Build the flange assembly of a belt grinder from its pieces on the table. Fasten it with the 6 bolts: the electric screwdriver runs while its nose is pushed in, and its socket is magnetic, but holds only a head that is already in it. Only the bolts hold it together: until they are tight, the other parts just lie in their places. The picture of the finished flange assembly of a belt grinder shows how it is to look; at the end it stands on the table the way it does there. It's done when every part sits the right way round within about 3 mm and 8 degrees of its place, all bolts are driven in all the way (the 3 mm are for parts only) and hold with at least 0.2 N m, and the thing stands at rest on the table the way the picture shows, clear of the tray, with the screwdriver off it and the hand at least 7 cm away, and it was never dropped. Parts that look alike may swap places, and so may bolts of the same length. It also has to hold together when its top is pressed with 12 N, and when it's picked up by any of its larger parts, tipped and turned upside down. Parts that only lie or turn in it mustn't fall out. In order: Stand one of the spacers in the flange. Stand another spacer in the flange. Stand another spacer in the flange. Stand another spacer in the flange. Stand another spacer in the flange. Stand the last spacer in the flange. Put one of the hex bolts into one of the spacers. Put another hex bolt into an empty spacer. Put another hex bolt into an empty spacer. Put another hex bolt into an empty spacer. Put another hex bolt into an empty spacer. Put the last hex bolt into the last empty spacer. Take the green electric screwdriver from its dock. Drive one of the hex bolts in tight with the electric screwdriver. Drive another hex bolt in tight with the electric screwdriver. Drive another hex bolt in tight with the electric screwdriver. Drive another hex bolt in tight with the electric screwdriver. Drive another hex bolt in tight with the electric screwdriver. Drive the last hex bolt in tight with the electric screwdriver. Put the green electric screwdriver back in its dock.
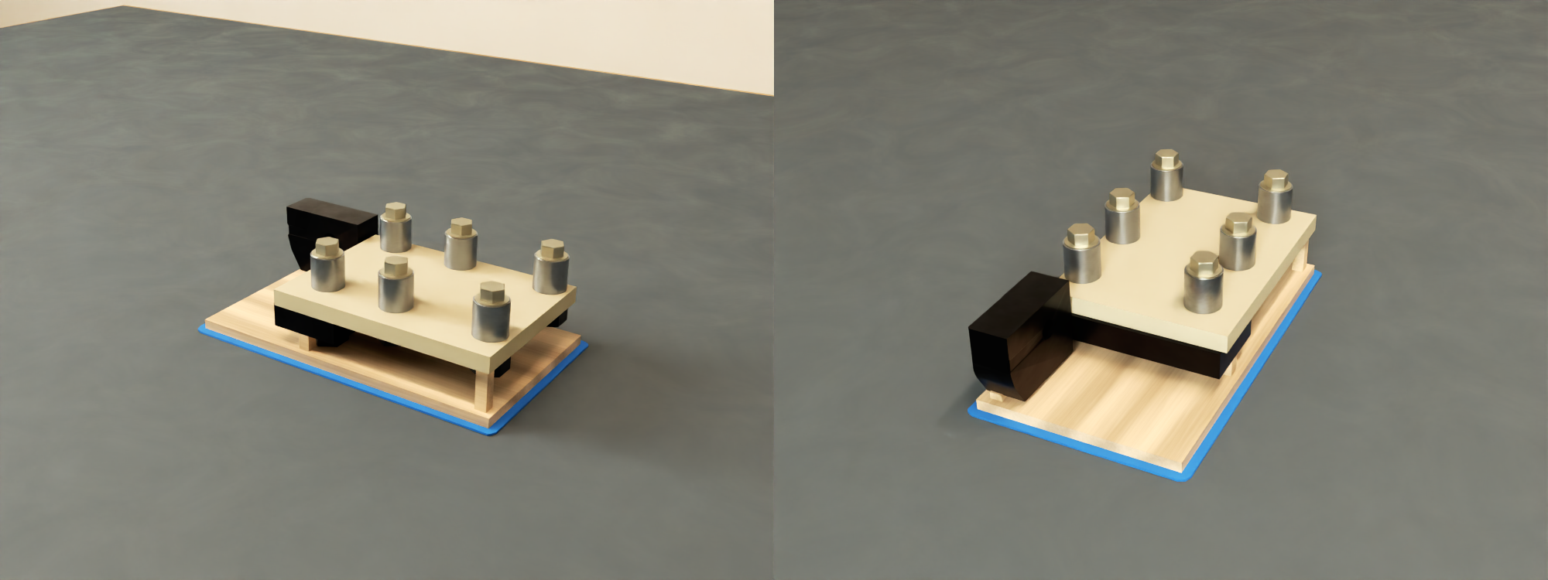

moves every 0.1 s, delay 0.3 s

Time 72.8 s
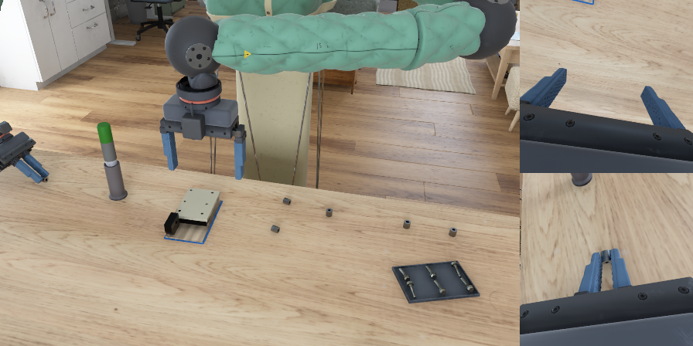C533 R356672504570567476466501406015e310550612 L478608416500600502597500477110e598556458

R525479456506503516500
R526481459506503516500e505498450
R530484465507503516500
R534488472507503516500
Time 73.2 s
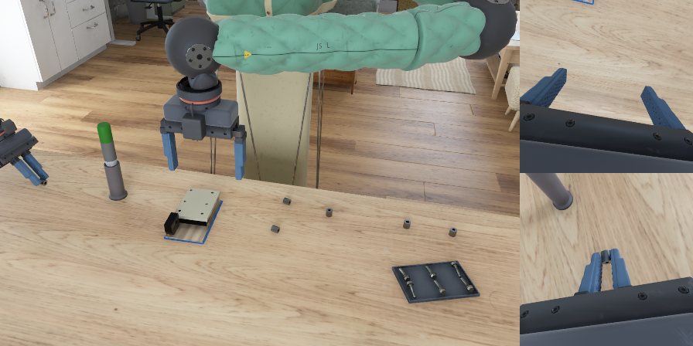C533 R364664488557580479464501407015e310548602 L478608415500600502597500477110e598556458

R539493480508503517500
R543496486508503518500
R545497489508503518500
R547496489508503518500e524506436
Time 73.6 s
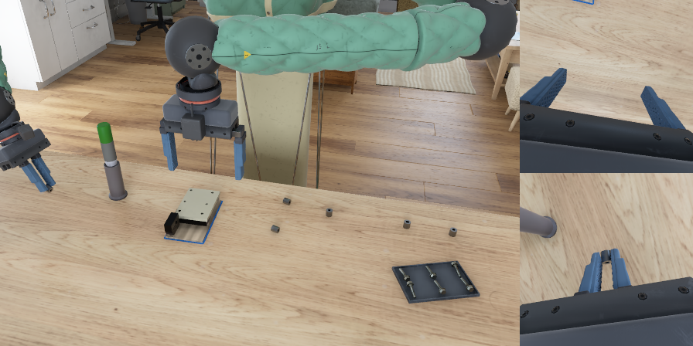C533 R376658473536592485459501409015e312547584 L478608415500600502597500477110e598556458

R545496490509504518500
R544494491509504518500
R544496491509503517500
R545496489510503517500e545507430
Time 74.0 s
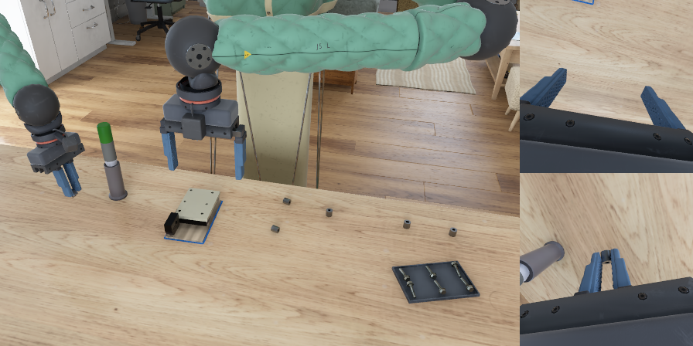C533 R394657468512599494456500410015e319548562 L478608416500600502597500477110e598556458

R544497489510503517500
R543497491510503517500
R545501499510503516500
R546503507509503515500
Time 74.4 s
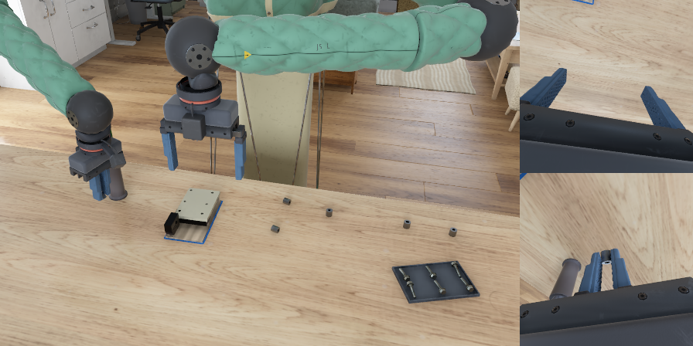C533 R412656463487599507451500413015e333550537 L478608415500600502597500477110e598556458

R545506518508502514500
R545508527508502513500
R543509532508502512500
R540508531507502511500e547510471
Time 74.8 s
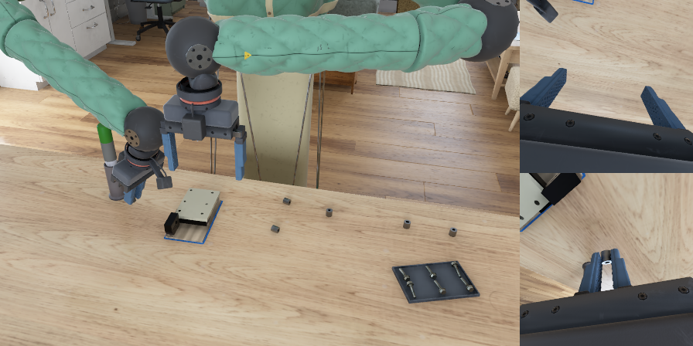C533 R430656462466591521447500415015e353554515 L478608415500600502597500477110e598556458

R532506526506502509500e543499472
R523503518505502506500
R512502512503501503500
R504501507
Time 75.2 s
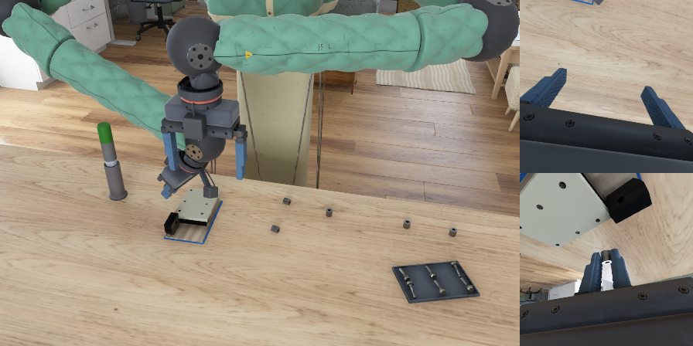C533 R448660474451581532445499417015e372560503 L478608415500600502597500477110e598556458

R500499503500500501500
hold
R500498501500500500500
hold
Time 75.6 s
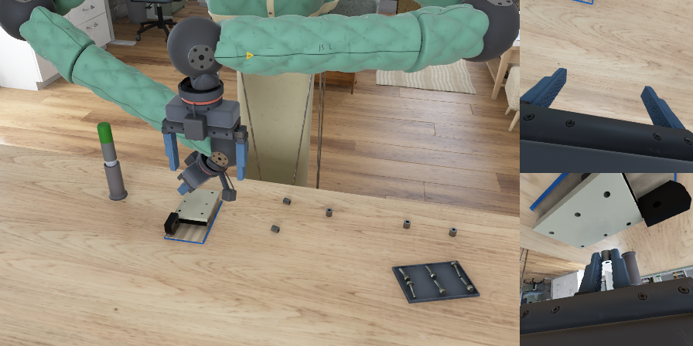C533 R454662479446576536444499417015e380560499 L478608415500600502597500477110e598556458

R500499501
hold
hold
hold
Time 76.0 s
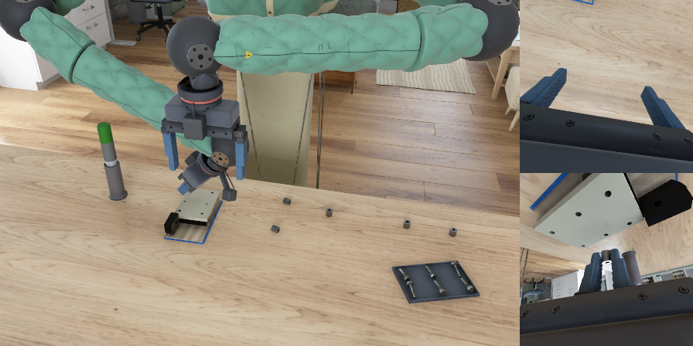C533 R455662479446576536444499417015e380560498 L478608415500600502597500477110e598556458

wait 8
R500499501
R500502500
R500506499
R499511499
R498512499
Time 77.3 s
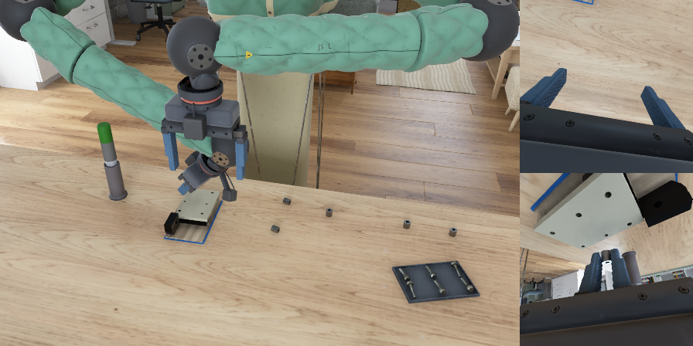C533 R455662479446576536444499417015e380560498 L478608415500600502597500477110e598556458

R498511499
R499507500499500499500
R500504501
hold
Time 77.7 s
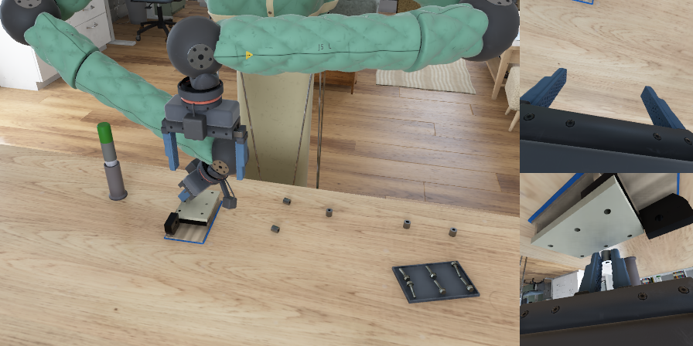C533 R454667478446576536444499417015e382563498 L478608415500600502597500477110e598556458

hold
hold
hold
hold
hold
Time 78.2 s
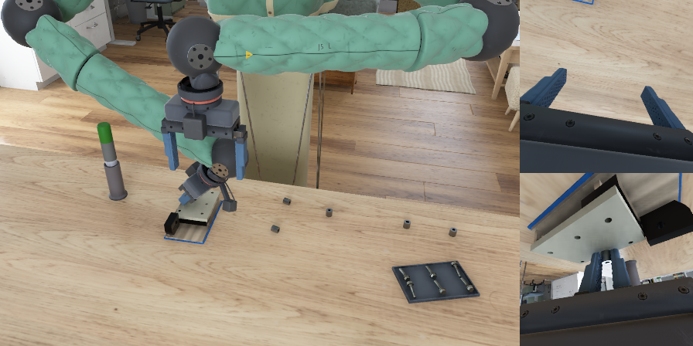C533 R455668478446576536444499417015e382564499 L478608415500600502597500477110e598556458

R499500502
R498500502
hold
R498501502
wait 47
R498501502500500500514
R498501502500500500510
hold
hold
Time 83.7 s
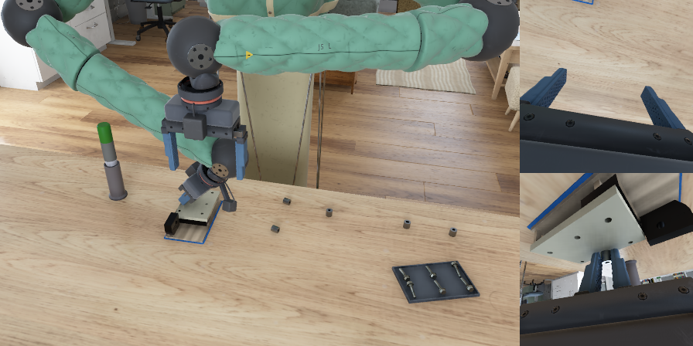C533 R454668478446576536444499417015e382564499 L478608415500600502597500477110e598556458

hold
R499498501
R499494501
R500487501
R500479501
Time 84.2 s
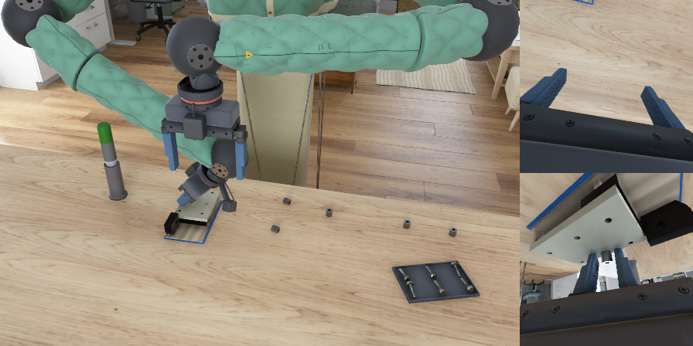C533 R454669478446576536444499417024e382564499 L478608415500600502597500477110e598556458

R497470503499500498500
R492462504498500497531
R487455505497500495500
R483452505496500495500
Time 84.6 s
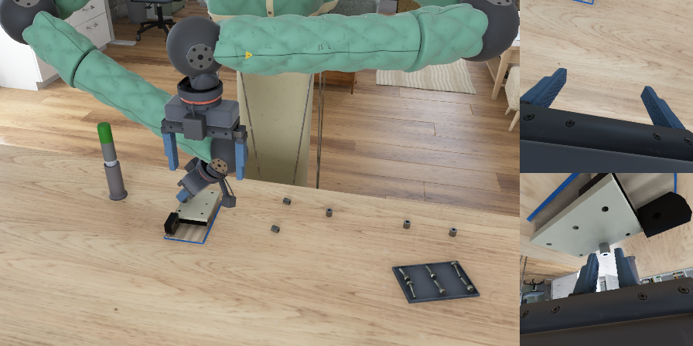C533 R454664478446576536444499417025e381562498 L478608415500600502597500477110e598556458

R480450506496501494500e466468513
R480452507496501494500
R479456510496500493500
R475460513494500491500
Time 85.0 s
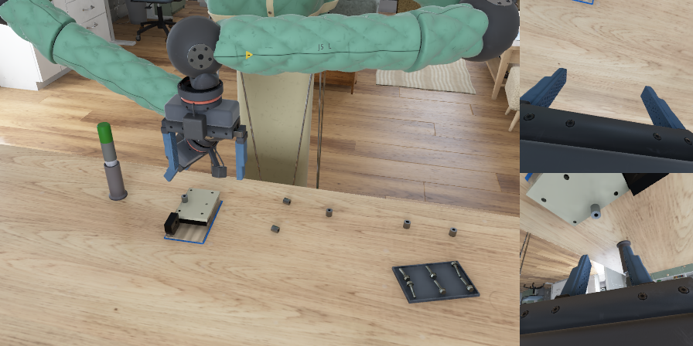C533 R450647479451581532444499417056e369551502 L478608415500600502597500477110e598556458

R469470517493500489500
R462475519491500487500
R457480518491500486500
R454483516490501485500e446488574
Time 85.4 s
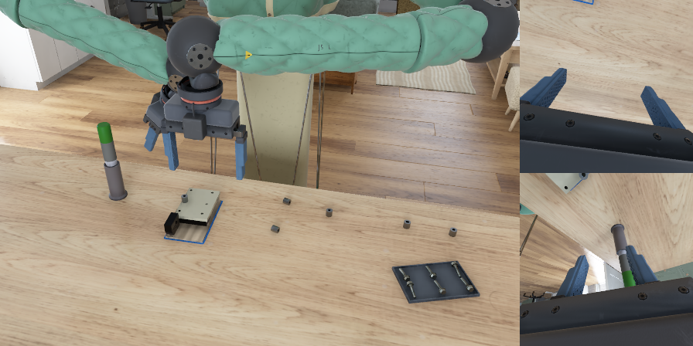C533 R441629483460588526444499417056e352538512 L478608415500600502597500477110e598557458

R456485516490500485500
R461486517490500486500
R467490516492500488500
R473492511494500491500
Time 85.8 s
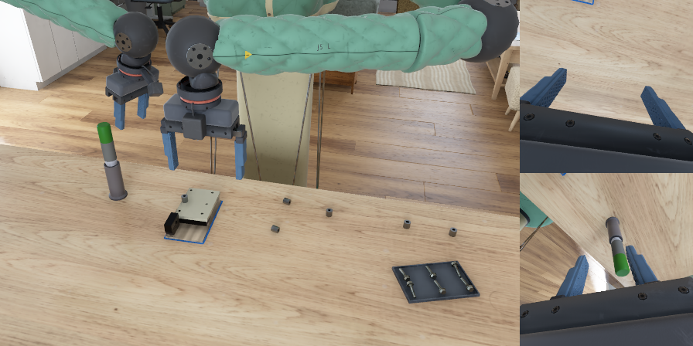C533 R423620489479597514443500418056e328532539 L478608416500600502597500477110e598556458

R483496506496500494500
R492498503
R499499502499500499500
hold
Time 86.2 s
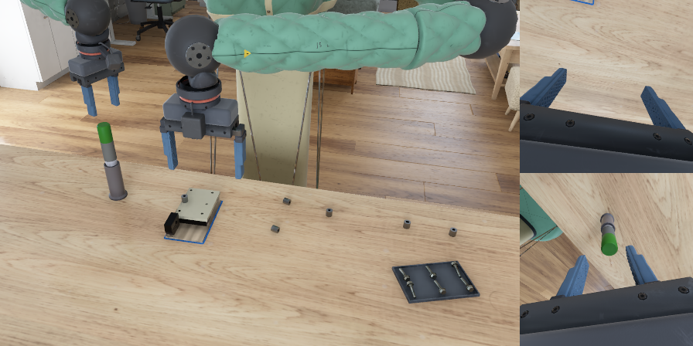C533 R409616495497600502443500417056e314530568 L478608416500600502597500478110e598556458

hold
hold
hold
hold
